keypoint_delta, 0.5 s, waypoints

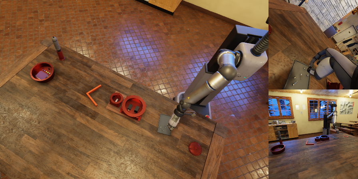R 358 1080 377, -2 100 -3, -56 -4 -82, 0, tips 15 33 90, 16 44 91, 6 37 55, -8 36 49. Base. Camera 1168, 9 85 52, 100 -10 0

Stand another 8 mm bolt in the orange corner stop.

R500457500500499501500499501t500502499i501497499m500500500r500499501
